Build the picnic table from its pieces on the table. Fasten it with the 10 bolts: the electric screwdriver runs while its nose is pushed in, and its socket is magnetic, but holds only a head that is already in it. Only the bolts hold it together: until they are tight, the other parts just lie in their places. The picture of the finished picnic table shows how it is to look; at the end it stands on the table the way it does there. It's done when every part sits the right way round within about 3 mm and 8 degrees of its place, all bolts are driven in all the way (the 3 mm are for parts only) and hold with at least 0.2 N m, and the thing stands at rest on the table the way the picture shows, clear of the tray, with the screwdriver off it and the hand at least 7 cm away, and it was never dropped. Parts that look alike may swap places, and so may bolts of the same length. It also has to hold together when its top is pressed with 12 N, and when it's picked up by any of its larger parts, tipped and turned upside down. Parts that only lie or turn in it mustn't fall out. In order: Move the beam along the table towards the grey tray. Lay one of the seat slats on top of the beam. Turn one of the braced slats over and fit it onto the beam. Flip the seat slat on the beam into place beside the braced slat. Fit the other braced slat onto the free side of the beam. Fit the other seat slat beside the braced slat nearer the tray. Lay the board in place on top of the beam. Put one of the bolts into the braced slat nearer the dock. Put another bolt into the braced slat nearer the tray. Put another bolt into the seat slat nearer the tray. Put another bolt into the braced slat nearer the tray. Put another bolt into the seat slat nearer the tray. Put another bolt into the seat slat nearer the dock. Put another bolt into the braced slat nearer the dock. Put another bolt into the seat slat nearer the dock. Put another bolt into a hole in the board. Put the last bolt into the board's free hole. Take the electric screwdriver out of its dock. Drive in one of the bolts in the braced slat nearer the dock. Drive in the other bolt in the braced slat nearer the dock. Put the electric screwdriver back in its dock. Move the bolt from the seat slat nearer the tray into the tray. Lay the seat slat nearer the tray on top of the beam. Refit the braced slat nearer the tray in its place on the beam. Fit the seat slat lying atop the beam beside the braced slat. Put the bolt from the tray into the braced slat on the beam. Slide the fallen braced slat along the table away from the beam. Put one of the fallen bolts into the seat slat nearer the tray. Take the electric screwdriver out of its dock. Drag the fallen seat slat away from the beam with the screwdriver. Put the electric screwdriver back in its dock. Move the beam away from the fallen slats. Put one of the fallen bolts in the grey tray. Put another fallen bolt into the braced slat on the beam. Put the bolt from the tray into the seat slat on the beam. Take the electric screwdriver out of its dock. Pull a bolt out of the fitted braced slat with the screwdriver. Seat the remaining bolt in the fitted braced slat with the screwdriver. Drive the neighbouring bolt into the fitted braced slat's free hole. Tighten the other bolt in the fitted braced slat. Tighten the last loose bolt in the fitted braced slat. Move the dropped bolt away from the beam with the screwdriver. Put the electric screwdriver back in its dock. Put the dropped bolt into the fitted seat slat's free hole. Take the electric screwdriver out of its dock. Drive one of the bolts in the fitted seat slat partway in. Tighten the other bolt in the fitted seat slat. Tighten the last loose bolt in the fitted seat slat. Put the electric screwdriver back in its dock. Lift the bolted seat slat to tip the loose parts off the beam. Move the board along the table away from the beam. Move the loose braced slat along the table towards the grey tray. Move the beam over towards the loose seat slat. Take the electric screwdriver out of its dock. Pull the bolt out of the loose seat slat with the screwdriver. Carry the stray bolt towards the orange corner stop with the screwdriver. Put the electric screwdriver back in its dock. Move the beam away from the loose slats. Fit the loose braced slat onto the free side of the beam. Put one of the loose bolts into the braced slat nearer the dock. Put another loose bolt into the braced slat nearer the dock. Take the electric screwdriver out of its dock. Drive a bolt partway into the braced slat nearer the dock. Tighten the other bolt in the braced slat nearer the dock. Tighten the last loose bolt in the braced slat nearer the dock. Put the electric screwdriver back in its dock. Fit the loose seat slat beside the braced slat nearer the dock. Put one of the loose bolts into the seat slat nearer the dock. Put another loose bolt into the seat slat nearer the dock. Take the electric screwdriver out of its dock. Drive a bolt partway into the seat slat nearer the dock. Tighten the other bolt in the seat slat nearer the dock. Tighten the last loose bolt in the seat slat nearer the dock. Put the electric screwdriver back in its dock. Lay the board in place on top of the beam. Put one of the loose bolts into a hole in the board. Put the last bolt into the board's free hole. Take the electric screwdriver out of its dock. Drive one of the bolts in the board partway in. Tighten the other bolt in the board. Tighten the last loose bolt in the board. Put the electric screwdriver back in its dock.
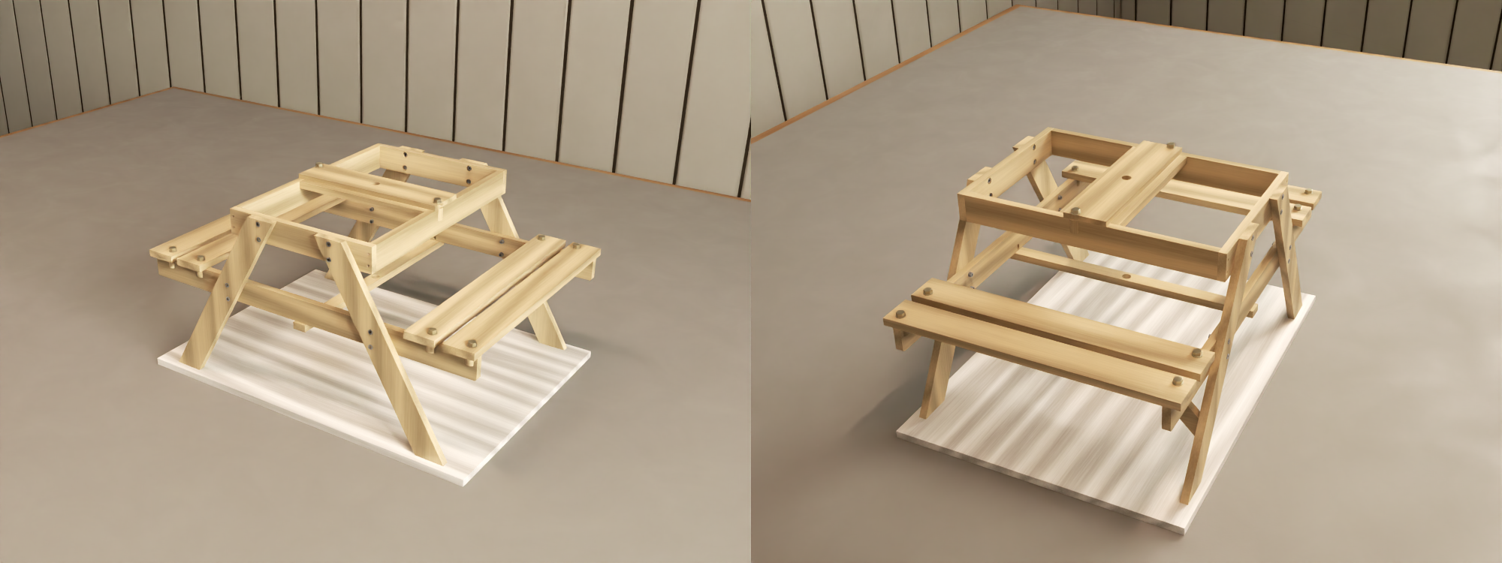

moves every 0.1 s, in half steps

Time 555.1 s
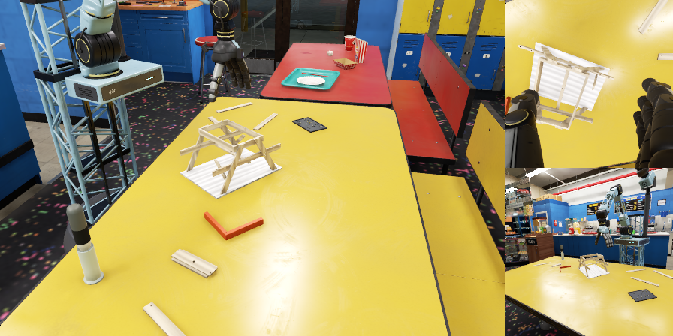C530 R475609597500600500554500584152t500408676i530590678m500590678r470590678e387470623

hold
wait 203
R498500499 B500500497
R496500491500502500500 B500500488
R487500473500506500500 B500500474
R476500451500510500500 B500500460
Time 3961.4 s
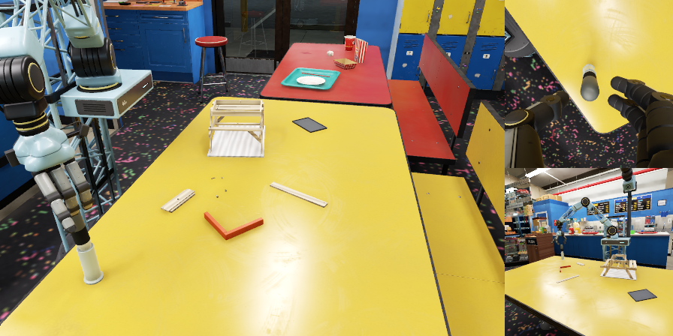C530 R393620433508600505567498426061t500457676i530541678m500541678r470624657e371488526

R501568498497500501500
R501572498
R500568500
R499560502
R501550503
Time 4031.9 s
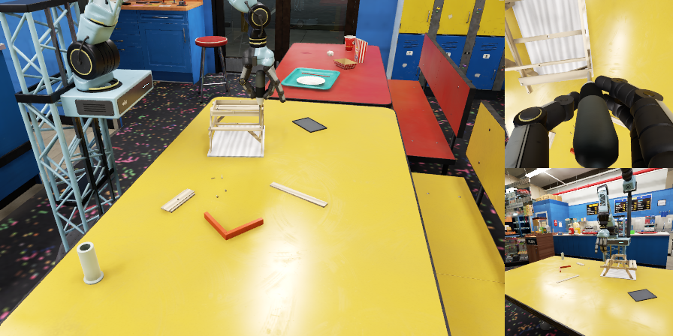C530 R504616605502600500597498477025t500478675i530517678m500526678r470595677e415473590

R500496491
R498494490
hold
hold
hold
hold
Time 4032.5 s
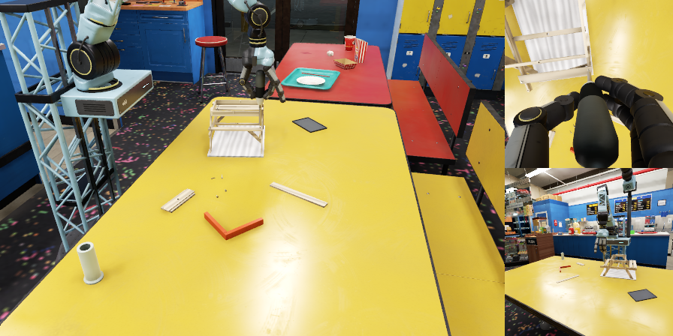C530 R504615603502600500597498477025t500478675i530517678m500526678r470595677e414473589

hold
R500498500
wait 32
R499498502501500498500
R500500504
R499500506
R500500509
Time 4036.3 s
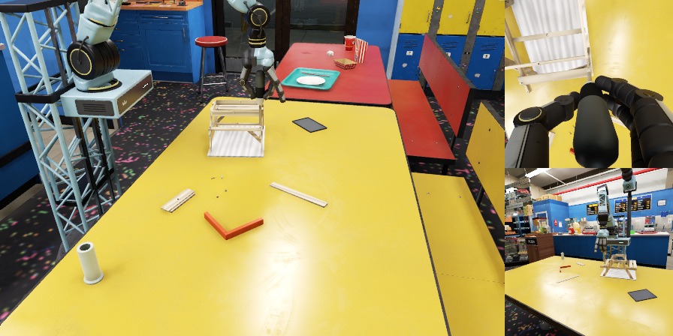C530 R504616604503600501597497477025t500478675i530517678m500526678r470595677e414473589

R498500508
hold
hold
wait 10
R500498500
R500500500
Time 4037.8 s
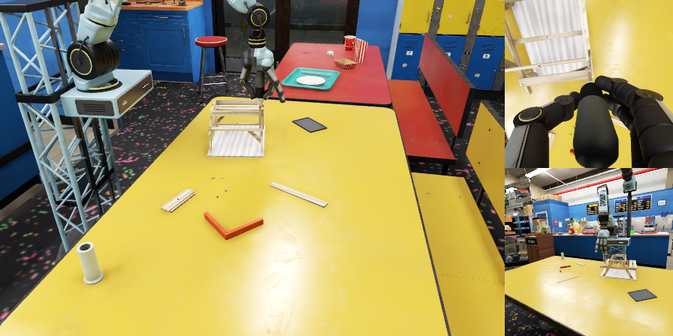C530 R504616605503600500597497477025t500478675i530517678m500526678r470595677e414473590

R500502500
hold
R500500500
R500502500
R498502499500510500500
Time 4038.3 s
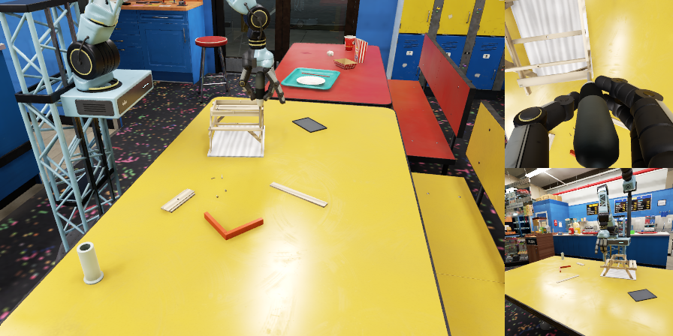C530 R504617605503600500597497476025t500478675i530517678m500526678r470595677e415473590

R497500501500524500500
R496498503500534500500e499498506
R496498503500536500500
R497498501500536500500
R498498504500536500500
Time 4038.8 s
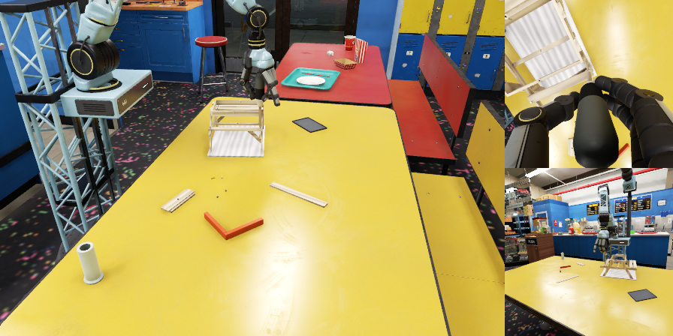C530 R503617605503600500587498450025t500478675i530517678m500526678r470595677e415472592

R498498504500536500500
R498498504500536500500
R497498501500518500500
R500498500500486500500
R502498496500468500500
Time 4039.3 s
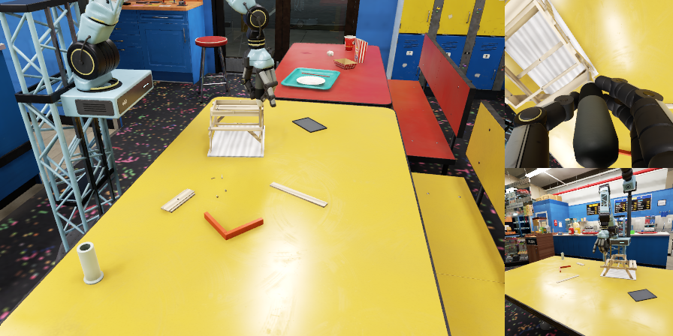C530 R503618606502600499579498438025t500478675i530517678m500526678r470595677e415472595

R502496496501464498500
R501496498501462498500
R500498496500462500500
R502498496500464500500
R504498497500464500500
